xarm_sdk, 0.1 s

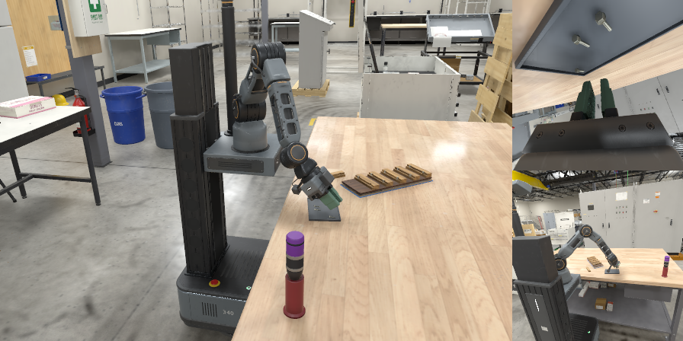R 424 -393 49, 68 -10 -72, 30 94 15, 13. Base. Camera 471 -1516 616, -23 89 -38, 97 24 -3
arm.set_servo_cartesian([424.4, -393.4, 49.5, 168.3, 42.3, 154.7])
arm.set_gripper_position(117)
base.move(0.0, 0.0, 0.0)

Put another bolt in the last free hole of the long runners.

arm.set_servo_cartesian([421.5, -407.8, 48.7, 177.4, 44.8, 165.9])
